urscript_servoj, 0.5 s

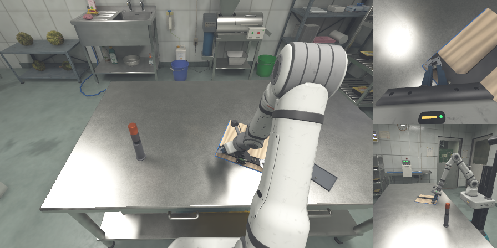R joints 14 34 127 97 22 -135, 554 -35 45, 42 28 -86, 47 -88 -5, 11. Torso joints 455. Base. Head 0 43. Camera 6 151 731, 73 1 -69, 1 -100 0
servoj([0.2398, 0.5940, 2.2185, 1.6989, 0.3862, -2.3578])
rq_move(229)
set_torso([0.455])
set_base([0.000, 0.000, 0.0000])
set_head([0.0081, 0.7555])

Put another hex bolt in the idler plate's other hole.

servoj([0.3155, 0.5404, 2.2272, 1.5812, 0.4266, -2.0385])
rq_move(215)
